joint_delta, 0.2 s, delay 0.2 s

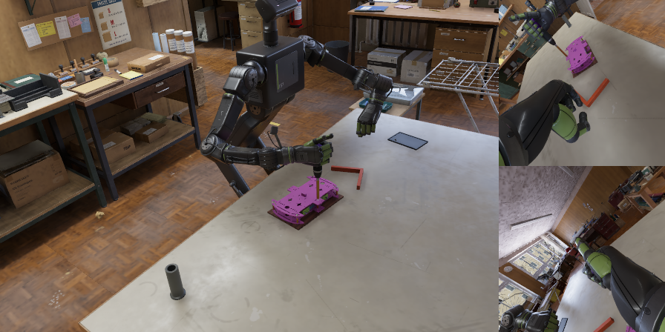R joints 3 50 8 96 131 -39 13, 510 -318 1030, 25 97 4, 96 -26 7, 0, tips 66 95 80, 22 42 74, 5 40 73, -12 38 72, -28 41 73. L joints 58 22 -54 89 81 -79 -36, 473 9 892, 0 0 -100, 0 100 0, 4, tips 18 -33 106, 18 -61 107, 7 -43 74, -10 -40 66, -21 -39 60. Torso joints 392. Base. Camera 1198 -1470 1759, -59 62 -52, 76 64 -9

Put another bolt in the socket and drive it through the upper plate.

R504501498495500497500500t499500499i500501495m500501495r500501496l500500499 L500499500499500500500501t500500500i500500500m500500500l500500500 B500500500
